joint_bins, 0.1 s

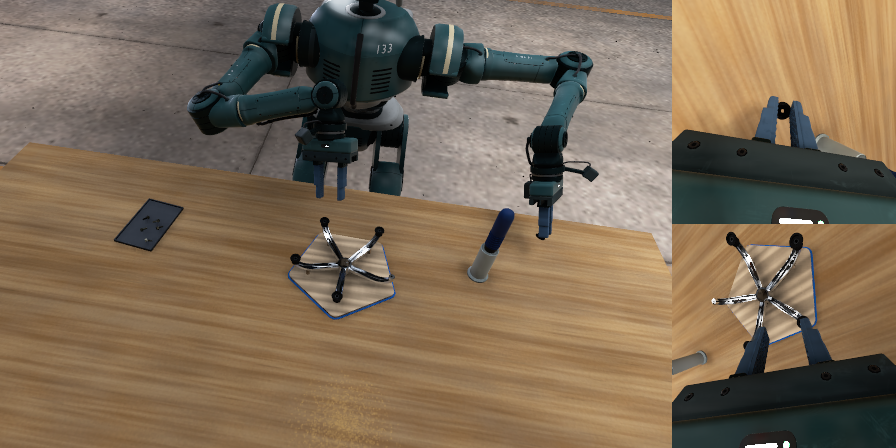R joints 79 19 -67 109 -122 100 96, 476 -8 146, 47 13 -87, -23 -94 -26, 40. L joints 62 96 -66 118 -116 64 92, 429 492 84, 49 22 -84, 79 -51 33, 16. Torso joints 257. Base. Camera 1185 67 808, -68 -5 -73, -15 99 6

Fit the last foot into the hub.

126 129 137 131 131 126 140 93 129 138 124 139 134 100 127 0 129 128 128 128
